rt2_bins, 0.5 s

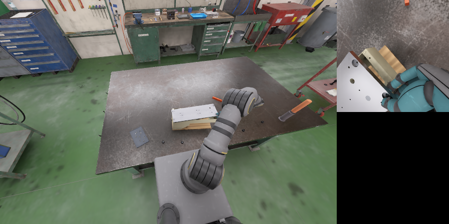R 373 -264 934, 17 94 -30, 5 -31 -95, 1, tips 14 35 103, 21 49 105, 3 48 105. Base. Camera 12 143 1551, 58 -12 -81, -20 -98 0

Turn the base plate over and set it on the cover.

0 128 129 128 109 135 126 244 129 114 134 131 142 134 128 134 131 128 128 128
